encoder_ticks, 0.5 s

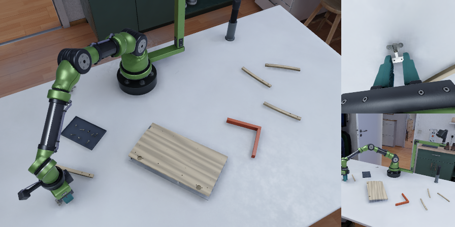R joints 57 59 19 62 -39 73 -165, 377 -413 13, 0 0 -100, -96 -28 0, 22. Camera 854 -260 967, -53 26 -81, 45 90 0
2700,2719,2266,2752,1607,2879,169,22

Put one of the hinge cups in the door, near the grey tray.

2679,2632,2239,2824,1664,2905,393,0
